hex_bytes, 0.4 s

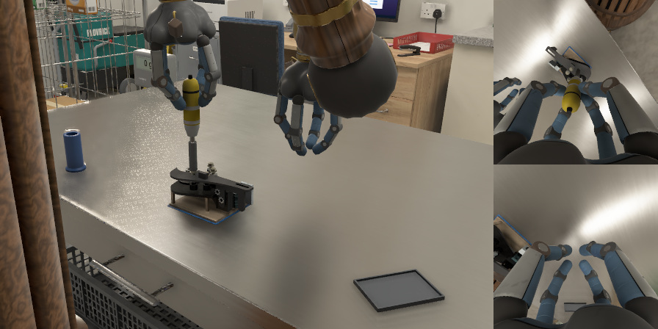R 131 381 1061, 0 100 -1, 88 0 -47, 28, tips 0 -24 179, 23 0 179, 0 23 179, -24 0 179. L -109 260 973, 10 100 -2, -64 5 -77, 18, tips 0 20 177, 24 -14 176, -10 -17 174, -12 12 173. Base. Camera 488, 0 37 93, 100 -1 0

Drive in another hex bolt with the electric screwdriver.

800800800800800800DC0800800800800800800800800800800800800800800800800800800FB68008008008008008008008008007F580C810800800800
